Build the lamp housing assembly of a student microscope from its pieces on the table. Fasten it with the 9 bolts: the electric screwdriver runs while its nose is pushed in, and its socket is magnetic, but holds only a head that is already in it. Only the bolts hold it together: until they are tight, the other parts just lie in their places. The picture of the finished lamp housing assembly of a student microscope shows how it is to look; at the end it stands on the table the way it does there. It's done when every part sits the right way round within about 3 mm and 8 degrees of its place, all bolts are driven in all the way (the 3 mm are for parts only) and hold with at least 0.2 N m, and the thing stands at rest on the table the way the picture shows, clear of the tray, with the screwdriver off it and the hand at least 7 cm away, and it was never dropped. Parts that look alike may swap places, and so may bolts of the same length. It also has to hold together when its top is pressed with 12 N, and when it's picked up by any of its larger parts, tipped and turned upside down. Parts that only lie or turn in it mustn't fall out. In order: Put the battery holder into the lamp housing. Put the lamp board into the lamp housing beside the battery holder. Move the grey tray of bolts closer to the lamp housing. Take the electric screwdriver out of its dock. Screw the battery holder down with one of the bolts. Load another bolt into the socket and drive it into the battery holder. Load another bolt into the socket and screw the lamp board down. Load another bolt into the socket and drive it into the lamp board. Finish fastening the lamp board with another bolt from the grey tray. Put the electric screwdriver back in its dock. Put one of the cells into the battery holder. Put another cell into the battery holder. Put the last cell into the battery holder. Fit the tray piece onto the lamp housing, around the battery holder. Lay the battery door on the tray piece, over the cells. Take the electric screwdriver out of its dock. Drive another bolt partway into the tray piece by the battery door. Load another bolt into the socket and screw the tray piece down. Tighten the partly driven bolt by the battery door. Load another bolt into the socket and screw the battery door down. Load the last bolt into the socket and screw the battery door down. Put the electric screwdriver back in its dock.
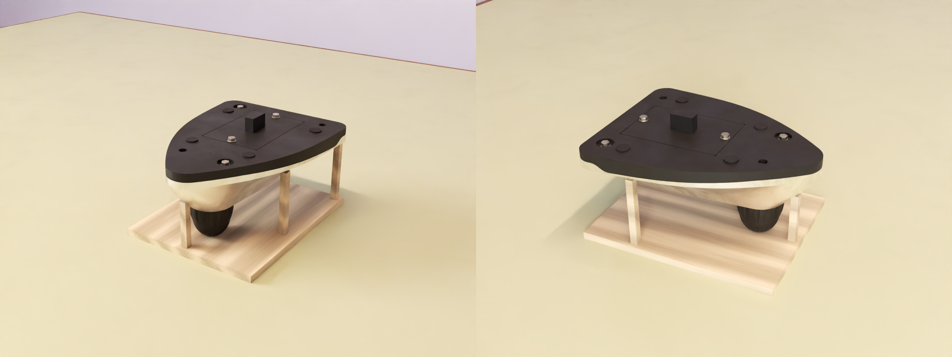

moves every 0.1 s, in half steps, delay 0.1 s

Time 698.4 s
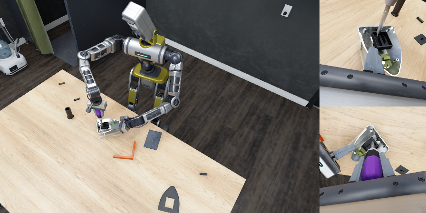C550 R414816491501600500402501517032e386755558 L431844487414550508509500600000e534818529

hold
hold
hold
hold
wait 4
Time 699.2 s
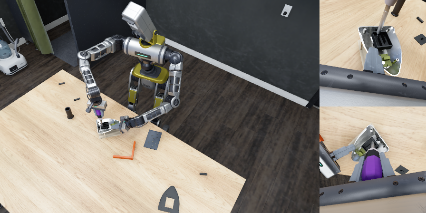C550 R414816491501600500402501517032e386755558 L431844487414550508509500600000e534818529

hold
hold
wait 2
R500500500
R500502500
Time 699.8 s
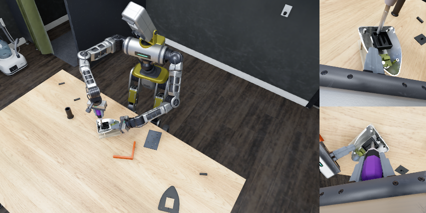C550 R414816491501600500402501517032e386755558 L431844487414550508509500600000e534818529

R500502500
R502502502
hold
R500500500
